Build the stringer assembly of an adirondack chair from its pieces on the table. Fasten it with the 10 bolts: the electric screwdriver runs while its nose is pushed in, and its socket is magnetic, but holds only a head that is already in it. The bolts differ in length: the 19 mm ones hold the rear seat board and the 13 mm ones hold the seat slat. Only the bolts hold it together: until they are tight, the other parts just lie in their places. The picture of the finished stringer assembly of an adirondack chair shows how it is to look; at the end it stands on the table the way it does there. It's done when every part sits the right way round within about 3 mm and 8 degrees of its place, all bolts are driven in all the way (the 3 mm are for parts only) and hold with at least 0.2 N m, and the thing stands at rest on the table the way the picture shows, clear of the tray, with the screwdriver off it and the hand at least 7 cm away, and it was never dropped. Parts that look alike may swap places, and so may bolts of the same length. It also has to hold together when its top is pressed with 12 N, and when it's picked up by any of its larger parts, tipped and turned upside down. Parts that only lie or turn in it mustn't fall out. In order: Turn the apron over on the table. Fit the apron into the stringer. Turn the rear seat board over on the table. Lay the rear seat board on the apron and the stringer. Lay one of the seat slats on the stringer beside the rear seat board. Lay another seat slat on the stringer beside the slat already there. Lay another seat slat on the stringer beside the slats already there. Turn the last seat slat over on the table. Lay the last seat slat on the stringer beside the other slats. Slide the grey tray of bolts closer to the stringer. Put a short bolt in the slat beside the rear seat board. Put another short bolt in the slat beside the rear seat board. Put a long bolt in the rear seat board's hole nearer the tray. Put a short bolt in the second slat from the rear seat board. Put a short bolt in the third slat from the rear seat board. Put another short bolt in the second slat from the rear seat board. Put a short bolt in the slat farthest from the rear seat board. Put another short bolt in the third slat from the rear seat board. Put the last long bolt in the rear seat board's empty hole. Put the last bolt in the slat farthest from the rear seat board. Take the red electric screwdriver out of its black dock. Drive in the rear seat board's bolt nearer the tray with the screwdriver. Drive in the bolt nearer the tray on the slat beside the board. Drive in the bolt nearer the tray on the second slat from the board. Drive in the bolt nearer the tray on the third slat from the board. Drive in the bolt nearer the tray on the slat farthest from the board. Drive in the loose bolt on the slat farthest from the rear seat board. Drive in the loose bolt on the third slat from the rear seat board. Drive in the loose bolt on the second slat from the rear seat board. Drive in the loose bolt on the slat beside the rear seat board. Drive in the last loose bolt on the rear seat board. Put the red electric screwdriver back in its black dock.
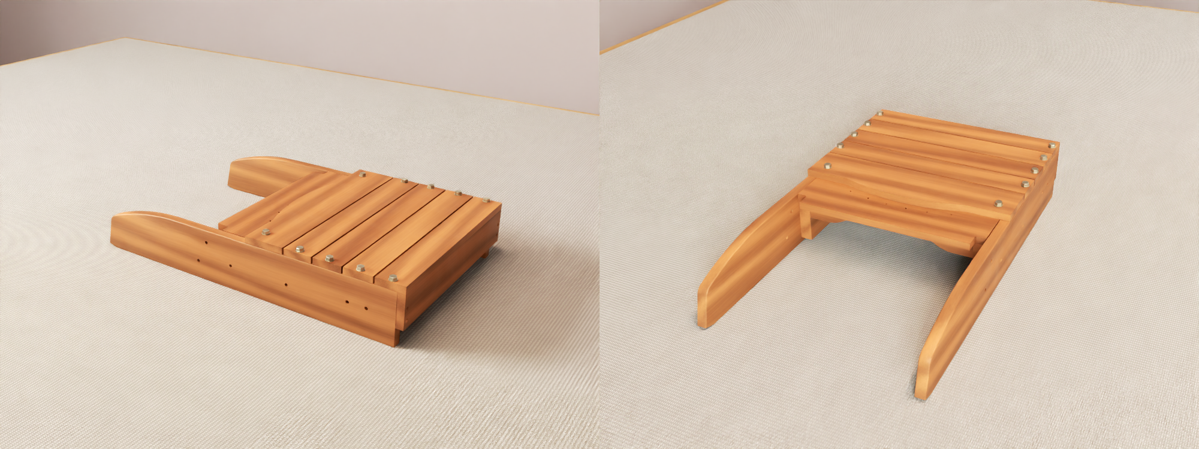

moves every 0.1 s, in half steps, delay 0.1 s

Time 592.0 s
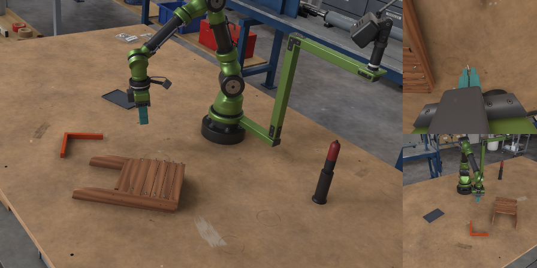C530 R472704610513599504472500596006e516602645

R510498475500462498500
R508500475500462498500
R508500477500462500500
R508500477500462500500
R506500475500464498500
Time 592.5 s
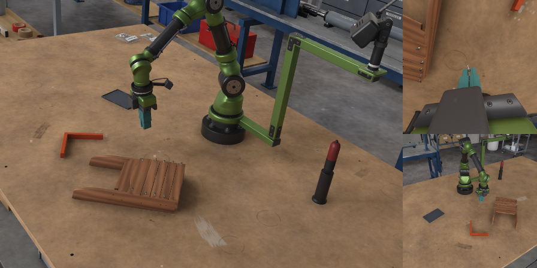C530 R474703603511599509437500578006e514603643

R504500474502464498500
R504500474502462500500
R506500473500462500500
R507498471500462500500
R505498470500462500500
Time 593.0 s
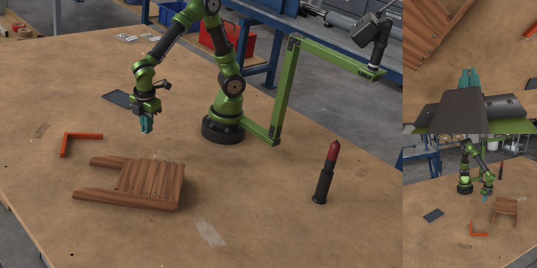C530 R475703596508599514416500554006e511605639

R505500470500462498500
R505502470502462498500
R505502470502462500500e485510490
R505500470500462500500
R503500470500464500500
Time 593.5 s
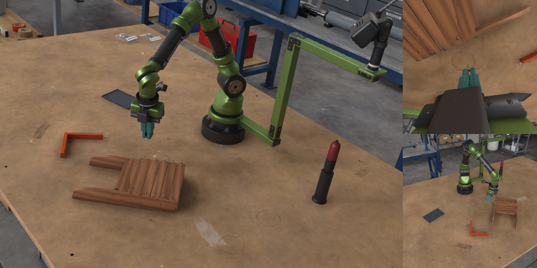C530 R477703587503598517401500517006e508607636

R505500468500462500500
R505500468500462500500
R505500468502462500500
R505500466502462500500
R505502466500462500500
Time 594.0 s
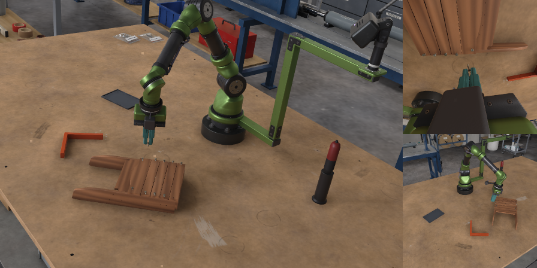C530 R478703579497598518401500484006e506610631

R505502466500462502500
R504500464500462502500
R504498464502462500500
R503498466502462500500
R505500466500462500500
